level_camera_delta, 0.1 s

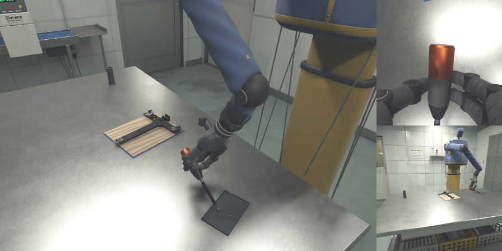R 18 580 654, -48 87 12, 73 31 61, 27, tips 0 -25 176, 15 24 178, -15 24 178. Base. Camera 669, 0 54 84, 100 0 0

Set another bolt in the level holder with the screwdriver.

R504507500500500500485t500520492i500484494m500485495 B500500500
